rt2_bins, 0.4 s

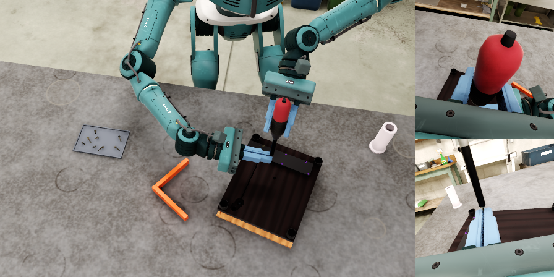R 628 -31 894, 26 96 -10, 97 -26 -1, 2. L 645 -30 1045, 79 -34 -50, -41 -91 -1, 34. Base. Camera 1154 -239 1830, -54 6 -84, 10 100 0

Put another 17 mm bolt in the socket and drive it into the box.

0 128 128 128 128 128 128 255 128 128 126 128 128 128 233 128 128 128
